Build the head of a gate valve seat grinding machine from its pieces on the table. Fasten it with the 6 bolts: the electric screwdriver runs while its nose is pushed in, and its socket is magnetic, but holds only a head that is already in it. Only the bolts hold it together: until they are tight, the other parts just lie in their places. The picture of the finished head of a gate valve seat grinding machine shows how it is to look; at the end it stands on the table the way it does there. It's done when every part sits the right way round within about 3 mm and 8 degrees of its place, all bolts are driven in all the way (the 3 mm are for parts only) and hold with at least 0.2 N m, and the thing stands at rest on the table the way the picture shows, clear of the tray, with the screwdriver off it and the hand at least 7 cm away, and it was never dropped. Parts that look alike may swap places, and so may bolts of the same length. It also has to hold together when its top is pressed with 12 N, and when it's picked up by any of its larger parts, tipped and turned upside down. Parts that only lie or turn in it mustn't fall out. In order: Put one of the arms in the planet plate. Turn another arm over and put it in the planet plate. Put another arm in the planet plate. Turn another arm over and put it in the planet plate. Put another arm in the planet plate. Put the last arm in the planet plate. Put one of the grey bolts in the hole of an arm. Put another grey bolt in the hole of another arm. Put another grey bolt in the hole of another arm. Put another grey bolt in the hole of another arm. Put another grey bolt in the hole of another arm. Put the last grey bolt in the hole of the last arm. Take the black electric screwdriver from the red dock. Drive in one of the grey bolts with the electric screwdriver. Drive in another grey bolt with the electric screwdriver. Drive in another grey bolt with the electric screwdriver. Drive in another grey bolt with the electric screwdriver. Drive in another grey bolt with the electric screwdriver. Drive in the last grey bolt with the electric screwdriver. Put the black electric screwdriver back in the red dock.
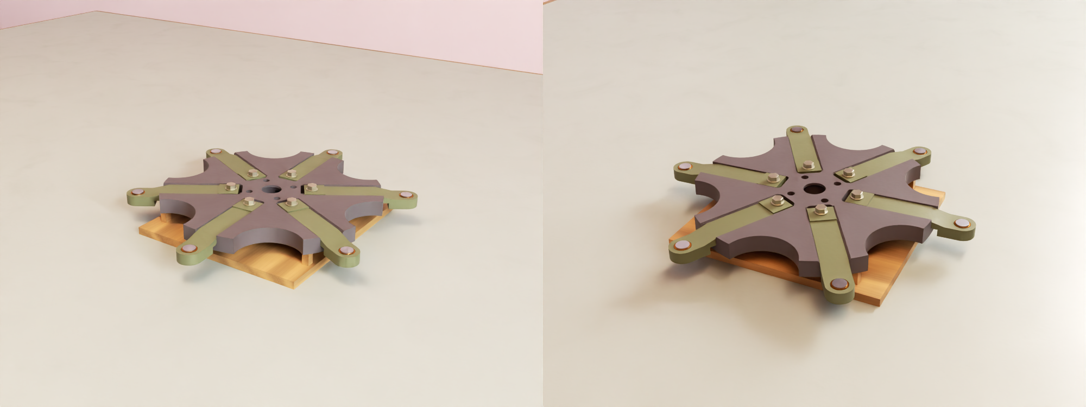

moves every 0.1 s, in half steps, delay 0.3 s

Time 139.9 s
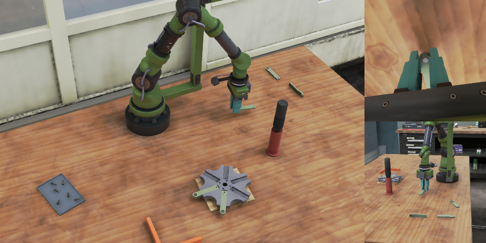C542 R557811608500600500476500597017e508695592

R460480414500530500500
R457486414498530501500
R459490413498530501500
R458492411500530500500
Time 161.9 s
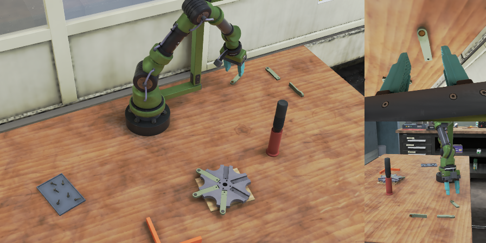C542 R561807663516595526415500553050e518700601

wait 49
R500500500500500500479
R500506500503500498500
R501514502509500492500e505504493
R501522502515500489500
R501530502519500489500
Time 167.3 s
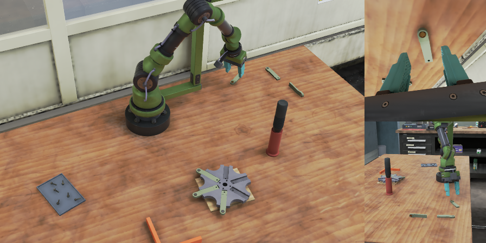C542 R561807663517595526415500553050e518700601

R501532502516500491500
R498526501510500494500
R498520501505500497500e507506512
R500518500e511508507
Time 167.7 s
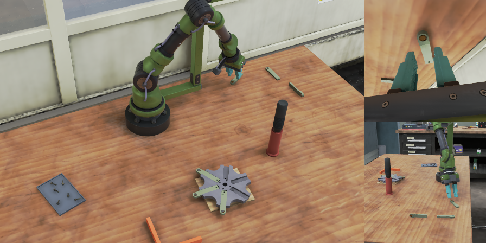C542 R562813663523590537415500553029e520701602

R500514500
hold
hold
R501500497500500500485
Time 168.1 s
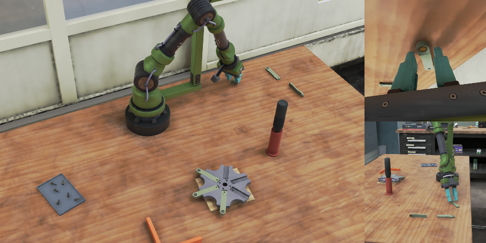C542 R562817663525588540415500553029e521703604

hold
R500500500
hold
hold
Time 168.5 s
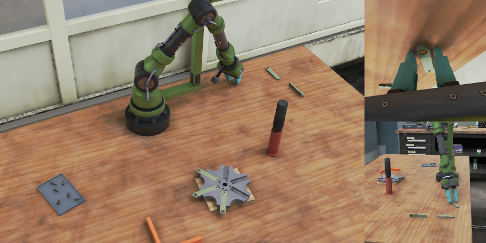C542 R562818663525588540415500553021e521703604

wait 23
R500488500e500498484
R500476500e500498463
R500464496504504502500
R498458489507510508500
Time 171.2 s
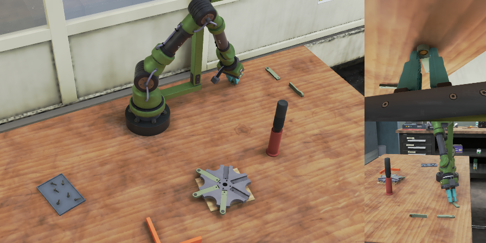C542 R562817663525588540415500553017e521703603

R495454480513520515500
R495452471520528523500
R494450462525536532500e488526382
R492450454529542539500
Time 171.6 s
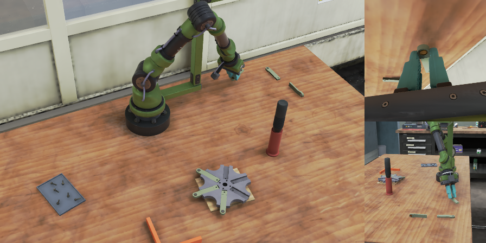C542 R561809661524588541419495558017e520703589

R492452449529546543500
R492456447529544546500
R491464445527544547500
R490472441526542550500
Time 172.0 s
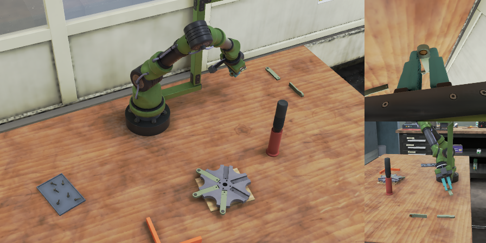C542 R559799652516584552443465574017e515708564

R486480439524540551500
R487484436523540552500
R486492432520538555500
R485500430520536555500
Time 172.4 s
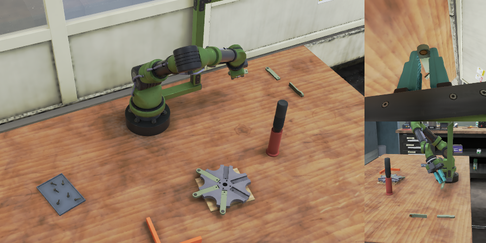C542 R557791640506576564486437576017e506717547

R484504431518534556500e462534462
R483506429516532560500
R482508428514530561500
R482512428514530561500
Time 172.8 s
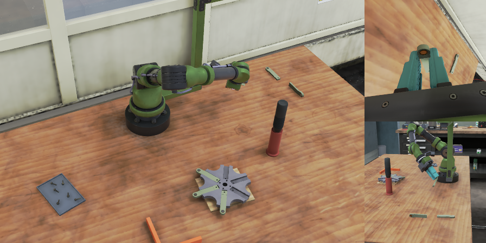C542 R554790625497566575534430563017e497724537

R481516430512528562500
R482520432511524563500
R483524434511522563500e500522488
R482526437508520562500
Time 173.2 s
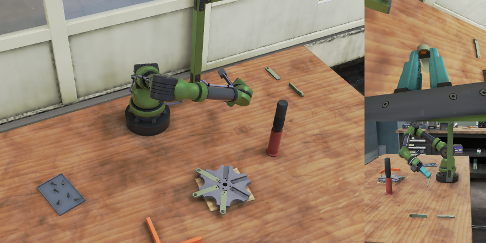C542 R550792610488553584575449542017e492728533

R487528441507516552500
R494528446504510539500
R501528449502504524500
R506528450
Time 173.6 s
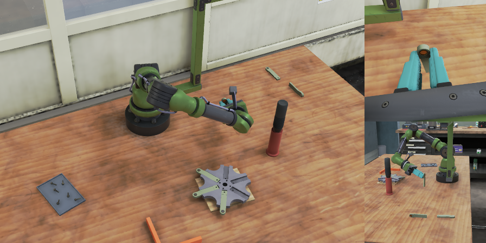C542 R546796596482539590596487525017e492732531

R510522453496500500500e502522492
R511516455493500500500
R511514455486500496500
R511516455478500494500
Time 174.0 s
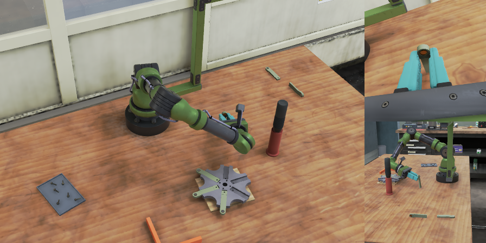C542 R546802584479535591598500522017e495738529

R510520453466500492500
R509522456455500489500
R508524458445500488500
R508526461437500487500e493428541
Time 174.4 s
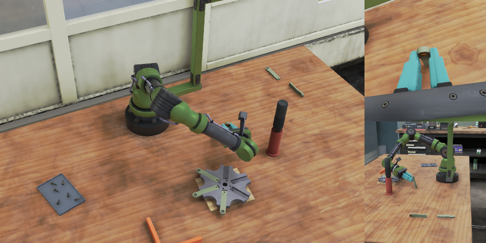C542 R549805575481547586598500522018e495734531

R508526466436500486500
R508528470435500484500
R507528475439500486500
R504524479443500489500
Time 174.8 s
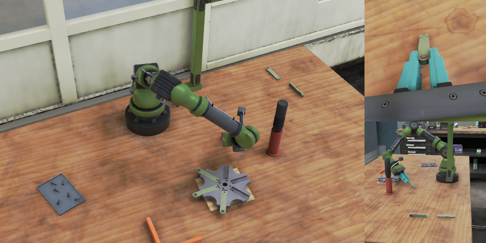C542 R550811566486579560598501522018e494720539

R502520483453500490500
R502518487462500490500
R502514492470500492500
R501510495476500495490
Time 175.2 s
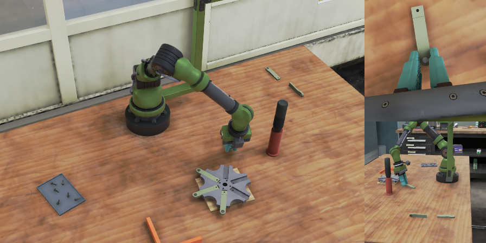C542 R552816561495598520598501522018e497707552

R502508496487500498500
R501508497495500499500
Re502506492
hold
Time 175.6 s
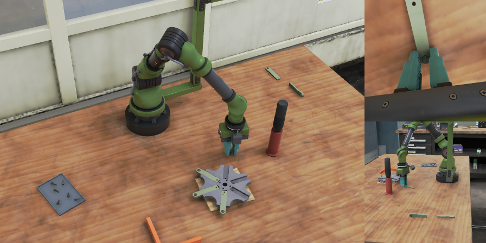C542 R552818559500600500598500522017e500703560

hold
hold
hold
hold
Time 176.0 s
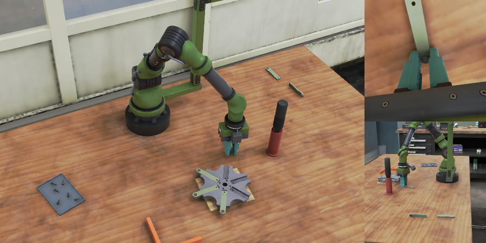C542 R552818559500600499598500522017e499703559

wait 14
R501500497
R501490497
R501476495500498500500
R504466486501494502500
R508462470501488502500
R513462451501482502500
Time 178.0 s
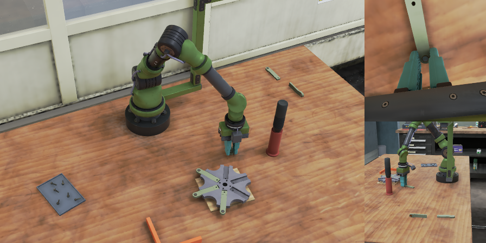C542 R552816558501600499597500522017e498702560

R516466435500476500500
R518472423500472500500
R520480415501470502500
R522488409501470502500
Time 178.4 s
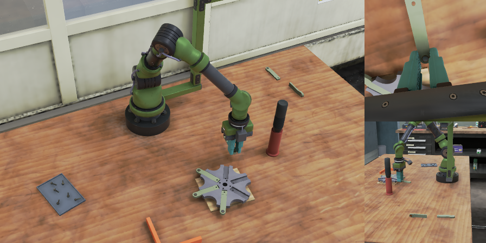C542 R555807547500600499593500537017e494702558

R522496409500468500500
R522500409500468500500e507546452
R523502411500468500500
R523504411500470500500
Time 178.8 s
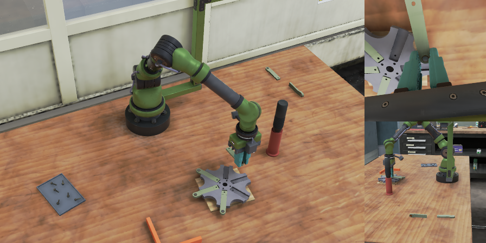C542 R559805530499600500583501555017e495709550

R521506416500472500500
R518506427500474500500
R515510441499478498500
R512514456499484498500
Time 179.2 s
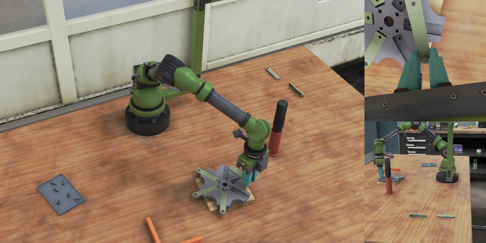C542 R564806511499600501569501572017e499720541

R507516473500492500500
R503518489
R501516497
hold
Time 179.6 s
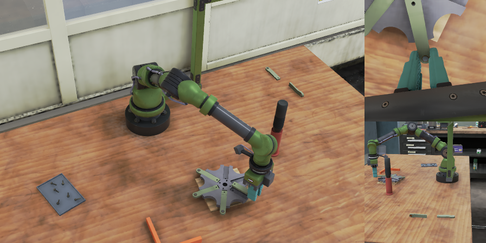C542 R566808501499600501560500580017e503727538

hold
hold
hold
hold
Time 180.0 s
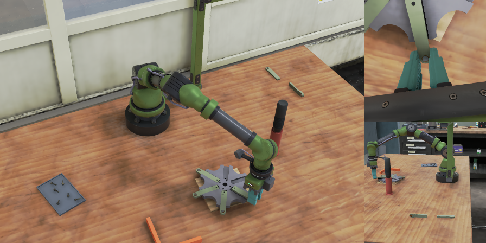C542 R567810500499600500560500580017e504728537

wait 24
R503502501
R503504501
R501506502
R500506500500498500500
R500506500
R499504498501500502500
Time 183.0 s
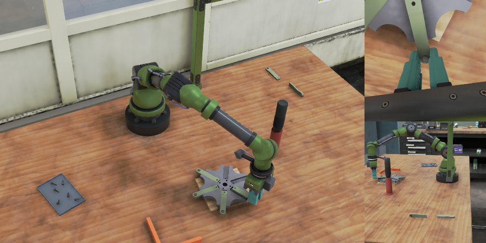C542 R567811501499600500560500580017e504728537

hold
R500504500501500502500
R498506501502500503500
R497506502504500502500
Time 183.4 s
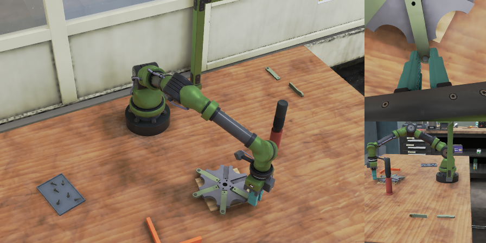C542 R567812501498600501559500580017e504729537

R497506502504500502500
R495506503502500503500
R495506503502500503500
R497506502
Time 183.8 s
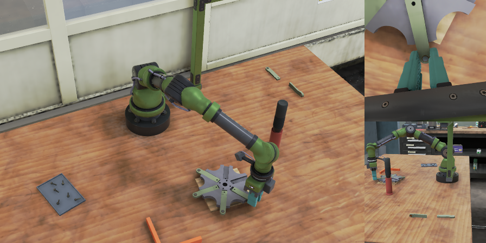C542 R566813501497600503560500580017e505730536

R498504501501500502500
hold
hold
hold
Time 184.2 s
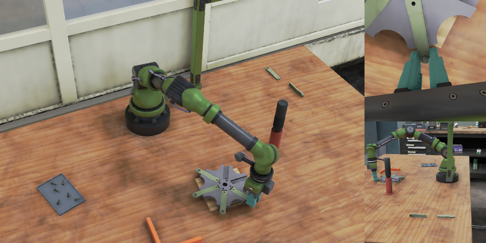C542 R566814501495600504560500580017e506731536

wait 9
R500504500500500500514
R500504500500500500512
hold
hold
R500500500
hold
hold
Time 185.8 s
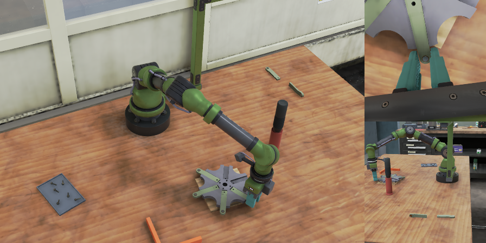C542 R566815501494600504560500580029e506731536

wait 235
R500496500
R500484500
R500472504
R497466515
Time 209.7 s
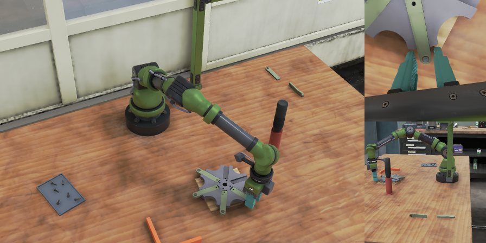C542 R566815501495600504560500580029e506731536

R491468533503502501500
R484474553504506500500e470462512
R478480575504508500500
R476484587504508500500
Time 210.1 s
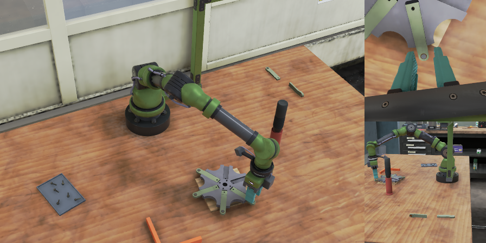C542 R565808505495600505560500580029e504726539

R476484595507508500500
R476486595507508500500e467458526
R476486595507508500500
R477486596507508500500
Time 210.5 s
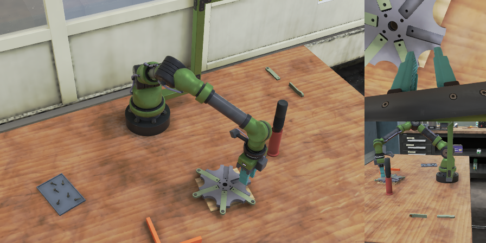C542 R560804523495600509565497576029e497715544

R482486598507510500500
R489488598509512499500
R498490598510514501500
R505490596508514502500
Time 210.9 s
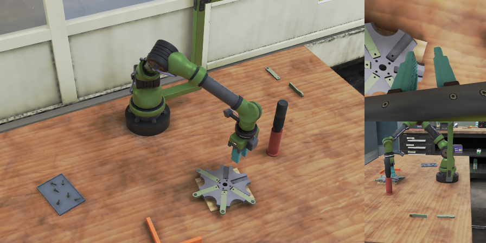C542 R555801544496599513570493571029e491706551

R512490597508514502500e507488521
R520492595510516501500
R527494595511518503500
R533496594511518503500
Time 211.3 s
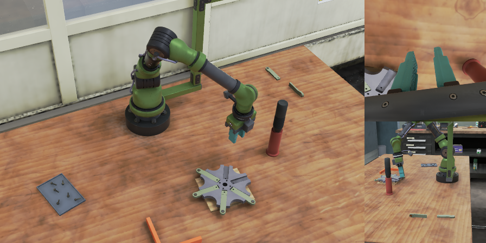C542 R556799565497598519577490563029e492702557

R540496590511520503500
R547498586511520503500
R550500584511520503500
R554500582509520504500
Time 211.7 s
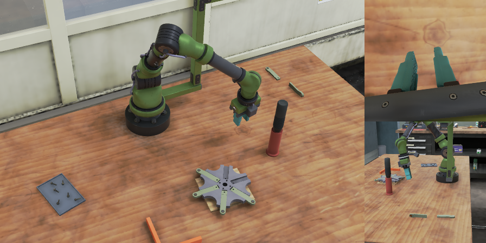C542 R563798585498596527585487551029e498702561

R557500580510520506500e556524509
R559502579512520505500
R561502578512520505500
R563502577510520506500
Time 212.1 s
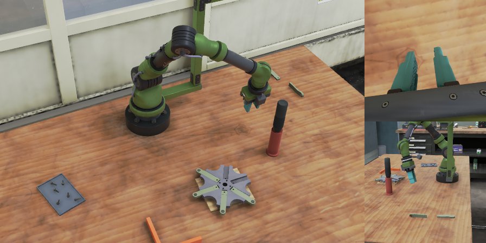C542 R575798603499594534592487537029e510706563

R563504574510520506519
R565506573510520506500e558538524
R568508574512518505500
R572508569512518505500
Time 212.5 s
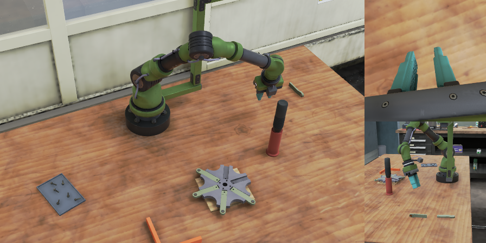C542 R588799620500591541597490521029e523712568

R575508566510518506500
R578512564510516506500
R577516562512516505500
R574516557512516505500
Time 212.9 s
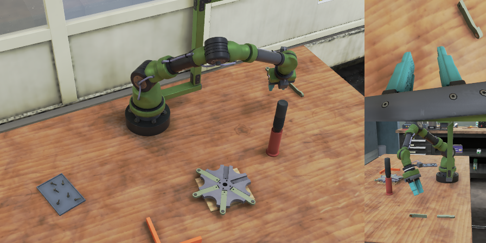C542 R603801635502588548600494507048e536723576

R567514549509514504500
R554514538506510503500
R536514523505506501500
R519516510504504500500
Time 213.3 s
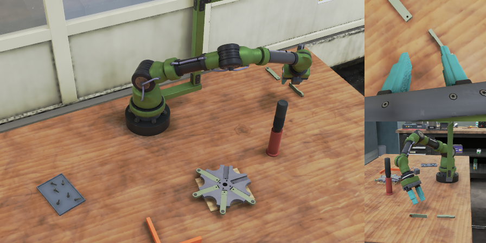C542 R620804649504583555600499495048e547736588

R508514502
R504508500
hold
hold
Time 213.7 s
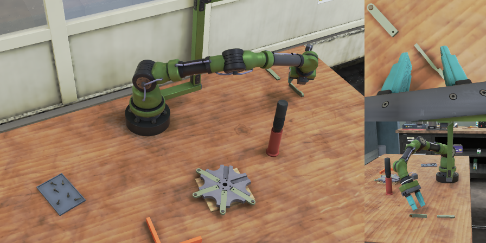C542 R623807652504582557600500493048e550743592

R500500500
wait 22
R500500500500500500493
R500508500
R500518500
R501526502
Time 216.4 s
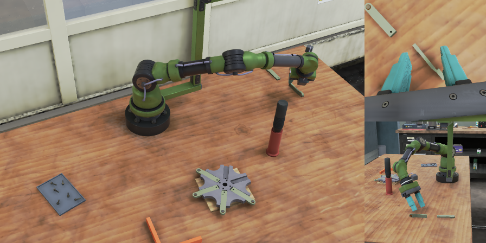C542 R624807652505582557600499493048e550743592

R503528501
R503526501
R500524500
R500520500
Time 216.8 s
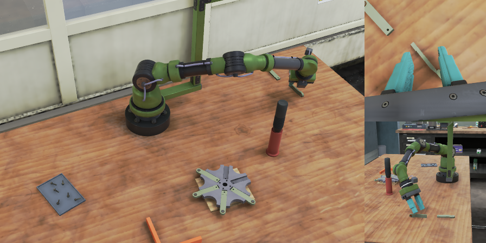C542 R624812652504582557600499493041e551746593

R502520499e502516496
R500512500
R500504500
hold
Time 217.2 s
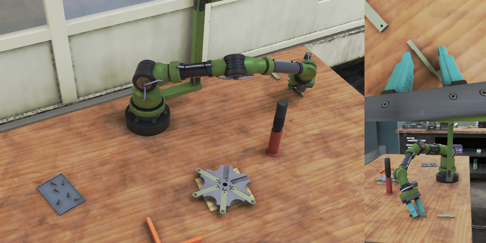C542 R624817652504582557600499493041e551749593

R500500500500500500460
hold
hold
hold
hold
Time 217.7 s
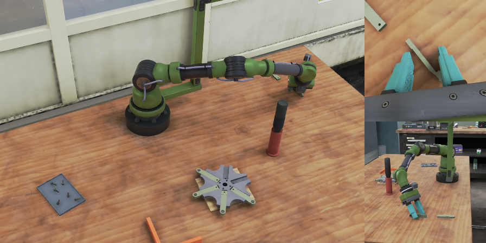C542 R624817652505582557600499493040e551749592

hold
hold
hold
hold
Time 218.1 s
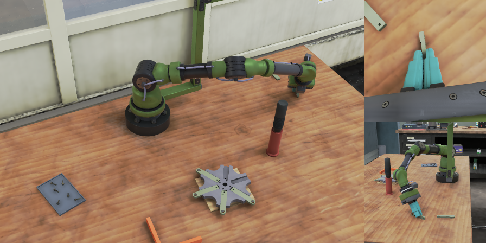C542 R624817652505582557600499493005e551749592

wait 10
R500494500
R500482500
R497472490
R491470475
R481476455
R476482438
